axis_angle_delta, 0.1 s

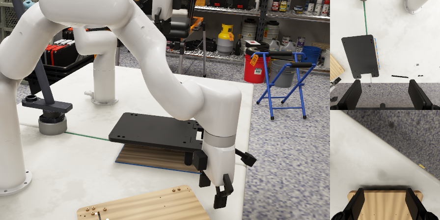R 629 -278 72, 0 0 -100, 55 -83 0, 80. L 366 139 375, 0 0 -100, 0 100 0, 89. Camera 670 -1010 610, -22 89 -40, 96 26 5

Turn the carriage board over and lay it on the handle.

right position: 0.0 -0.1 -0.9
